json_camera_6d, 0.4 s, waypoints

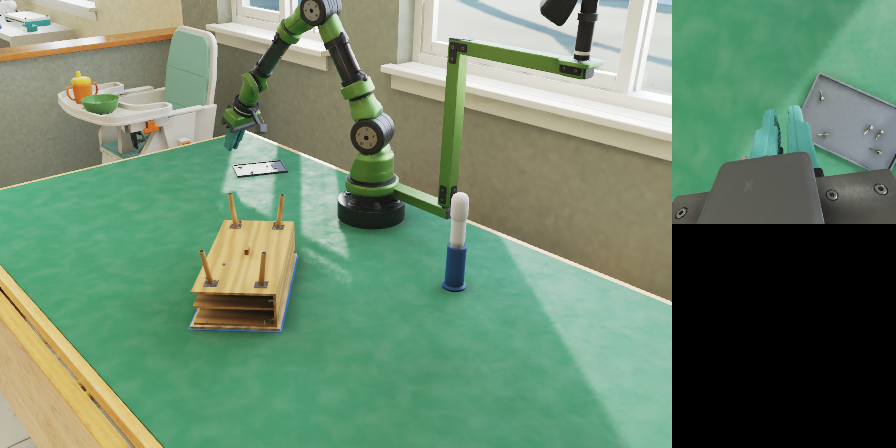R -295 -225 1944, -37 67 64, 63 -33 71, 11. Camera 717, 0 -91 -42
{"arm": {"position": [-0.295, -0.225, 1.944], "rotation": [-0.685, -0.666, 0.297, 0.626, -0.329, 0.707], "gripper": 0.011}}

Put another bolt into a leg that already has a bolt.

{"arm": {"position": [-0.284, -0.200, 2.018], "rotation": [-0.672, -0.684, 0.283, 0.631, -0.330, 0.702], "gripper": 0.011}}
